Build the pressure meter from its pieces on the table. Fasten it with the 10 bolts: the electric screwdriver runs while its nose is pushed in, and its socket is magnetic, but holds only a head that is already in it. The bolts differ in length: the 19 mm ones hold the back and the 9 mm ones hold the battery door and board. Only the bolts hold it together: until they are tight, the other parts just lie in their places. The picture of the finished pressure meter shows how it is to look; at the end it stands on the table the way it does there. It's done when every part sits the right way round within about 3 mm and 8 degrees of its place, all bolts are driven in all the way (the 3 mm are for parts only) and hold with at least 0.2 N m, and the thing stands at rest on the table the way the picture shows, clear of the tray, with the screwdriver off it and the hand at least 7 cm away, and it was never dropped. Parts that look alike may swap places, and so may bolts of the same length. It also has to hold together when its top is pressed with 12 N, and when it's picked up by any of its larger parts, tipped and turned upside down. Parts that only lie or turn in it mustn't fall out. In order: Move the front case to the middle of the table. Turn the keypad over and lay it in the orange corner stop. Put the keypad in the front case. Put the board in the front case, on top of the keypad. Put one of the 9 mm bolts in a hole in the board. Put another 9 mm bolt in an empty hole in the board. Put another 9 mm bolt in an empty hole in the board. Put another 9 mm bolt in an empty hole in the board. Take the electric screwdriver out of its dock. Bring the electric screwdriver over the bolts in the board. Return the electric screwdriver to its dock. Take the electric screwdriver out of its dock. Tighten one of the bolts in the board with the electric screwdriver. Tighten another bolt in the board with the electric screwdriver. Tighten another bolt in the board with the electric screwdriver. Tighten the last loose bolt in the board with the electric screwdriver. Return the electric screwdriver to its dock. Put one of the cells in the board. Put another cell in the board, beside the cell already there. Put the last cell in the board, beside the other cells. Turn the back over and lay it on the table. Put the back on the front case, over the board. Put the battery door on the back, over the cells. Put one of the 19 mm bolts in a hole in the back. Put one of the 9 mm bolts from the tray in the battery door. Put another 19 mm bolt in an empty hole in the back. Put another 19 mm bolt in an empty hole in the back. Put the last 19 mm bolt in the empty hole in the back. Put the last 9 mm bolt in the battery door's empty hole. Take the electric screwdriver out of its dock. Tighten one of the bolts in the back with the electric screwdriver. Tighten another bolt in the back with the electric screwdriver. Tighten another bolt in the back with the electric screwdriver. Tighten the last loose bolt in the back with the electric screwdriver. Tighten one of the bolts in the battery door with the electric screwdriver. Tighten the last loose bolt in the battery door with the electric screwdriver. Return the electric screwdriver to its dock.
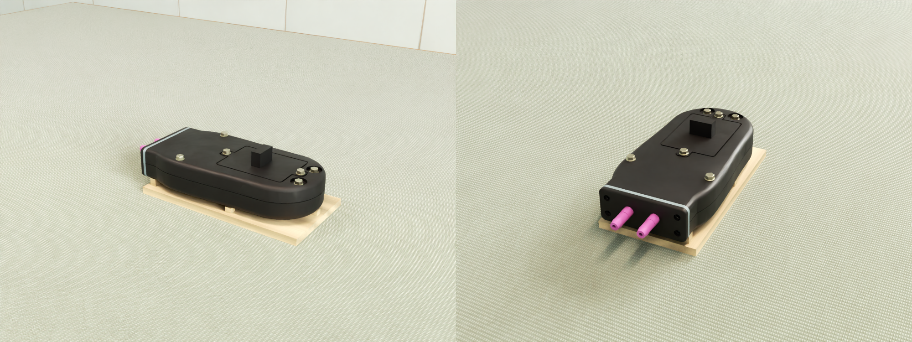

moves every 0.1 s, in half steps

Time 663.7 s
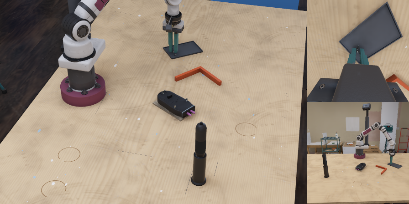C538 R519792716502600504594499465010

R501510502
R500504500
R500500500502500499490
R500500500
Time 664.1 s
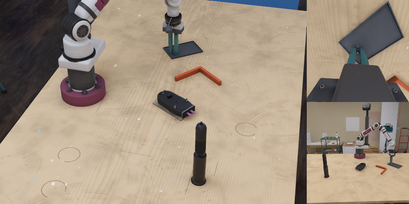C538 R519793716503600505594499465010

hold
hold
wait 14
R499494498498504501500
R502472493494510502500
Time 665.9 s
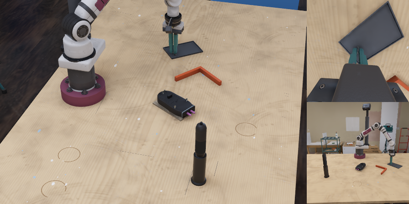C538 R519792716503600504593499464006

R506456479491522505500
R512462450486538509500
R515474428481548512500
R513480421478554515500
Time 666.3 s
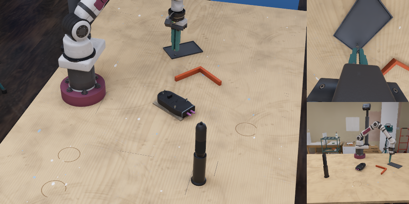C538 R521785707497600495582500443006

R508484424478556517500
R503486430481556519500
R499488435483556520500
R498488440486556521500
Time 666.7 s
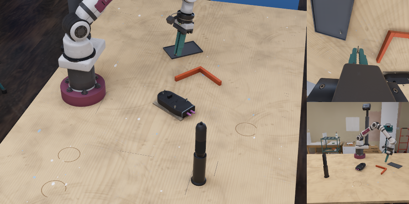C538 R522781692480597487553499415006

R497488442488554523500
R494488447491554526500
R493490450493556525500
R493490452495556525500
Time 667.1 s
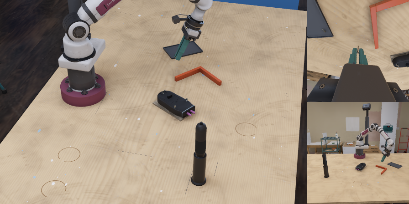C538 R521779681459591493515499401006

R492490452499554525500
R490490455502554527500
R489490457504554526500
R489490457505554524500
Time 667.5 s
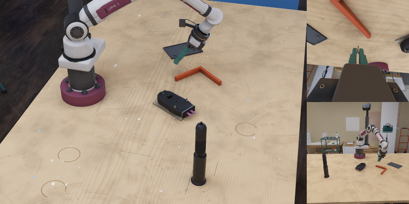C538 R519777671444582514476499403006

R489490457509554522500
R489488457511554522500
R489488459513554521500
R489490457515554521500
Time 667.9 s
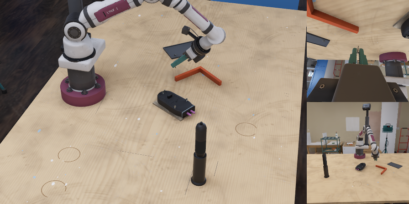C538 R517774663444571543440500420006

R486492456517554520500
R484494457520554517500
R485494459521554514500
R485492459521554512500
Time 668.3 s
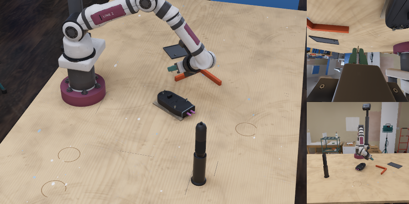C538 R514773654459556572413500451006

R487490458522554510500
R486492454523554507500
R485494452523554506500
R480496450524552503500
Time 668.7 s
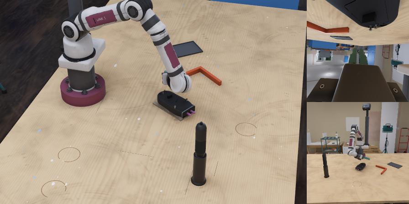C538 R511771644490540591401500489006

R476496449523552499500
R470500444524554497500
R469510447524552497500
R476526457520544496500
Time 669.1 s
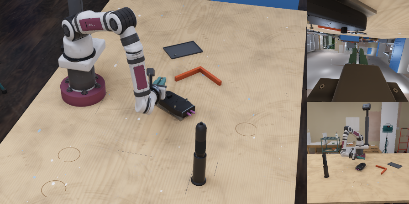C538 R505771633528523593404500529006

R485538473513534496500
R495540489507518496500
R500532500502506499500
R501518502498502501500
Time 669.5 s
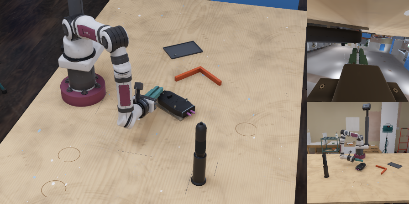C538 R503779629543516589410499544006

hold
hold
hold
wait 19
R502500499
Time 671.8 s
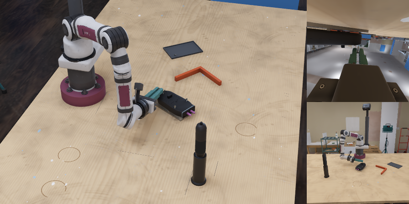C538 R503779630543517589410500544006

R503502497
R501506497
R499508498
R500508500
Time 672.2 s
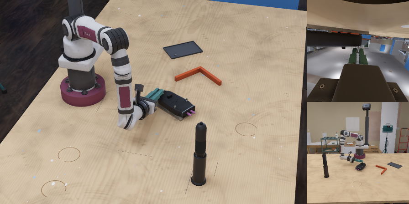C538 R503780629543516589410500544006

R500506500
hold
hold
hold
R499500498
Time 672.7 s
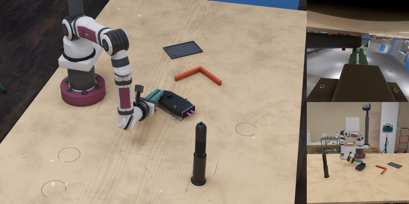C538 R503781629543517589410500544006

R501500497
R502500499
R501500502
hold
